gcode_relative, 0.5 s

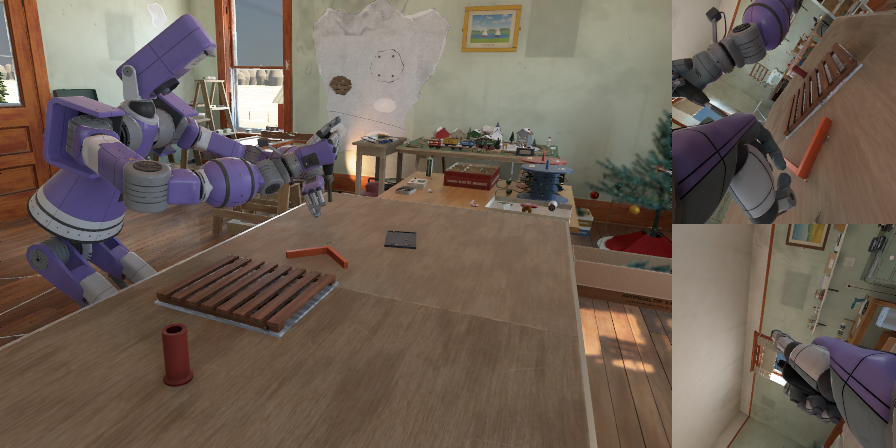R 680 -23 1111, 31 85 42, 91 -39 12, 0, tips 66 95 79, 21 34 77, 5 29 64, -11 28 61. L 612 81 840, 39 -31 -87, -3 94 -34, 0, tips 18 -36 106, 19 -58 108, 6 -44 74, -10 -40 66. Base. Camera 903 -1244 1237, -17 94 -29, 98 18 2

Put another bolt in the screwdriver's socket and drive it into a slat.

T2 G91 G1 X18.3 Y5.9 Z-8.5 A4.3 B10.7 C17.1 S0.0
